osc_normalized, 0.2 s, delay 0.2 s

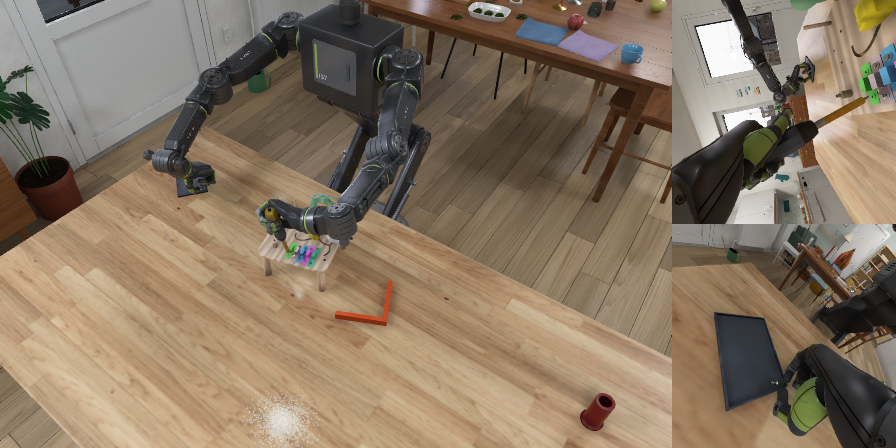R 522 -225 775, 0 0 -100, -99 -13 0, 1, tips 18 35 107, 18 59 108, 6 44 74, -10 40 66, -22 39 59. L 700 222 994, 73 -51 -46, 50 85 -14, 0, tips 65 -96 79, 21 -30 72, 5 -28 61, -11 -27 55, -27 -34 64. Base. Camera 1253 895 1890, -55 -43 -71, -60 80 -2

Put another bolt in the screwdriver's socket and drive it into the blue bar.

[0.000, 0.000, 0.000, 0.000, 0.000, 0.000, 0.99, 0.000, 0.000, 0.000, 0.000, 0.000, 0.000, 0.000, 0.000, 0.000, 0.000, 0.000, 0.000, 0.000, 0.000, 0.000, 0.008, 0.001, -0.013, 0.000, 0.000, 0.000, 1.00, 0.000, 0.000, 0.000, 0.000, 0.000, 0.000, 0.000, 0.000, 0.000, 0.000, 0.000, 0.000, 0.000, 0.000, 0.000, 0.000, 0.000, 0.000]
